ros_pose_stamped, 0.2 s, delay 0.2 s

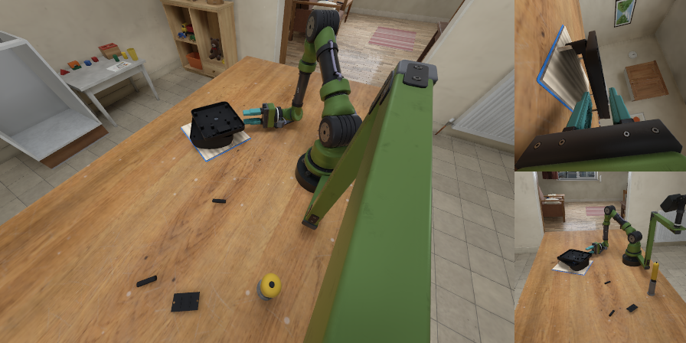R 365 -83 74, 79 61 2, -1 -3 100, 33. Camera 16 436 537, 29 -51 -81, -87 -49 0
pose: {position: {x: 0.3650, y: -0.0829, z: 0.0742}, orientation: {x: 0.314, y: 0.625, z: 0.646, w: 0.307}}
gripper: {position: 0.0332}

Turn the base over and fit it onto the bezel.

pose: {position: {x: 0.3736, y: -0.0763, z: 0.0738}, orientation: {x: 0.314, y: 0.625, z: 0.645, w: 0.307}}
